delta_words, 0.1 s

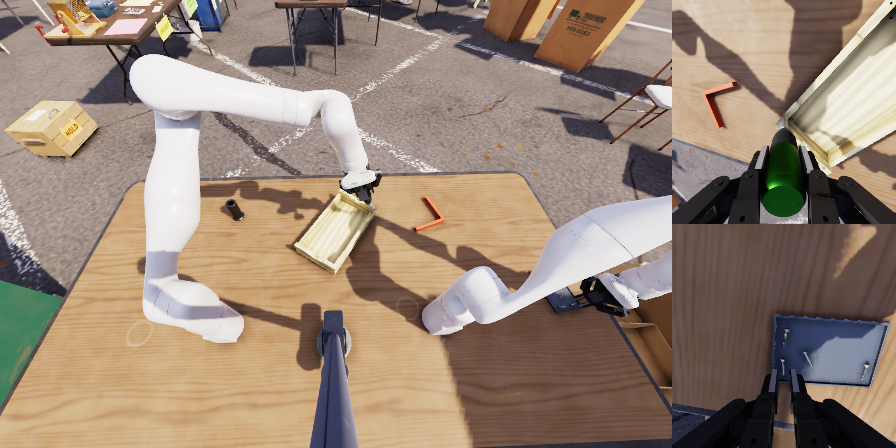R 776 752 205, 0 100 0, -26 -1 97, 12. L 94 604 520, 29 95 13, -95 31 -10, 32. Camera 1573, 0 84 54, 100 0 0

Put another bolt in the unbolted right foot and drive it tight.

R down 7 near 1 tipaway 0 L left 12 down 2 near 4 tipaway 2 tipright 5 close 32
